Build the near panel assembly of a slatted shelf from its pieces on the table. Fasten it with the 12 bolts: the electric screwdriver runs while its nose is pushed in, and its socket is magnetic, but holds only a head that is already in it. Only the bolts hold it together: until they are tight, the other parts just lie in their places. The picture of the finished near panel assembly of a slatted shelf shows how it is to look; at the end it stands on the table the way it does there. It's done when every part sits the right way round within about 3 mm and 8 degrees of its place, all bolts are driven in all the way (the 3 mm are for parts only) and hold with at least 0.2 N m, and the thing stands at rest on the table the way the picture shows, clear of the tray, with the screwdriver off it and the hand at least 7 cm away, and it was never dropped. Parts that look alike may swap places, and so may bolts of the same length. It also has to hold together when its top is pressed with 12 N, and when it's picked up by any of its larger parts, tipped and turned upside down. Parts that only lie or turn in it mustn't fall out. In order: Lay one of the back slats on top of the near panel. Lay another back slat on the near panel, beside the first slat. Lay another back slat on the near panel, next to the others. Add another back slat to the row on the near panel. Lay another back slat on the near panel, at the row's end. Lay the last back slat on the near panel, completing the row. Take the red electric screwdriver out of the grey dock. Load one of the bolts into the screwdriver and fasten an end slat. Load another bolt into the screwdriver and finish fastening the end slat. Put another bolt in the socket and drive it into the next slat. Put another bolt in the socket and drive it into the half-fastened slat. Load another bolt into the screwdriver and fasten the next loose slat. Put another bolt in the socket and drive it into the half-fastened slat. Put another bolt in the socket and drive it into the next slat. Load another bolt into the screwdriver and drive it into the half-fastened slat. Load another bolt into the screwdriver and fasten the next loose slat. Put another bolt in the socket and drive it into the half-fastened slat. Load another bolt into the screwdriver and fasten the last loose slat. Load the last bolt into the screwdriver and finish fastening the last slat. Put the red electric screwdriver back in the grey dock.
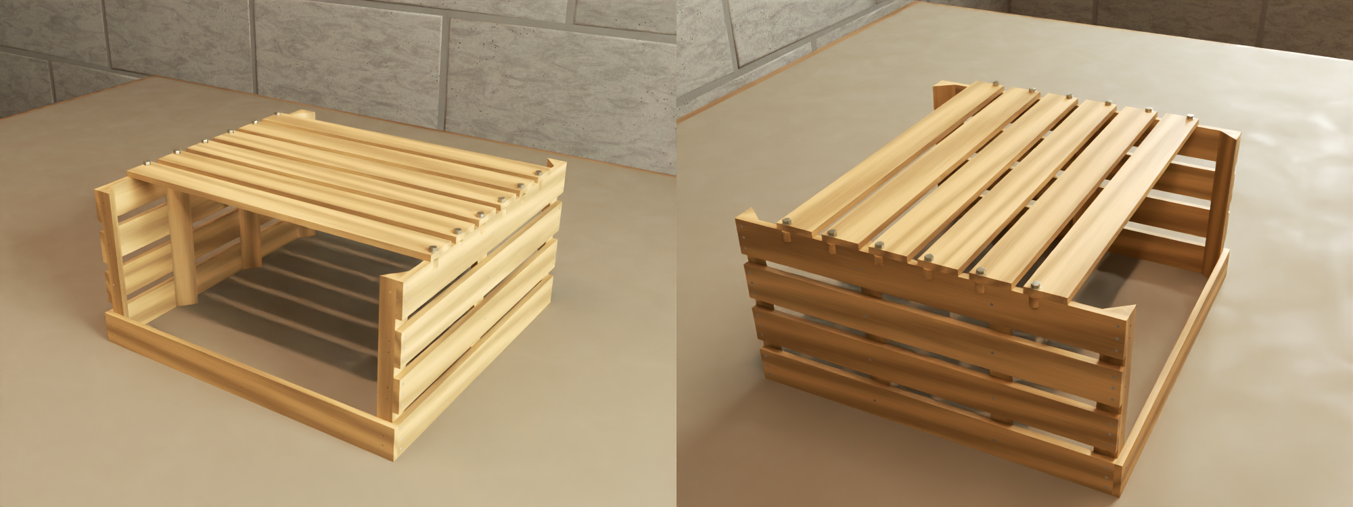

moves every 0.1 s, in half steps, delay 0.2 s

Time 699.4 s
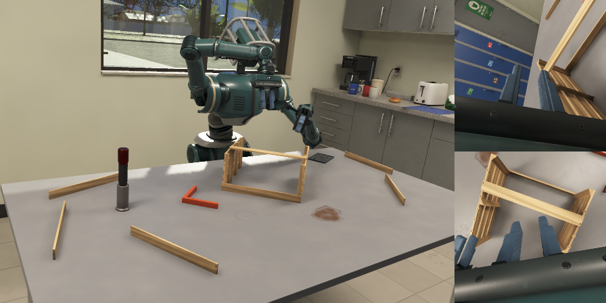C517 R547575643512593464406499466025e466525673 L587595659479523405471592528025e621630764

L569524501538464544500
L569530501536464548500
L566536502532462552500
L565540504528462555500
L560542506526462556500
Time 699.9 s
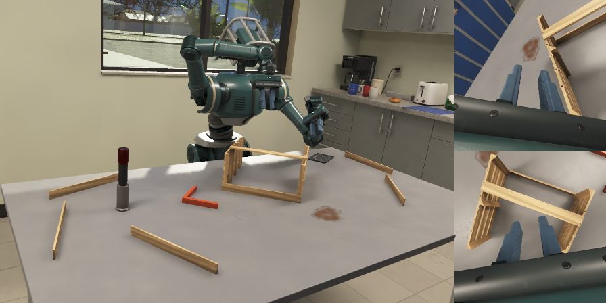C517 R547575643512593464406499466025e466525673 L606602659493549413426556537025e621628759

L550544508523464557500
L541540507517468551500e479516496
L533532506510472541500
L521524504508480529500
L513514502504488518500
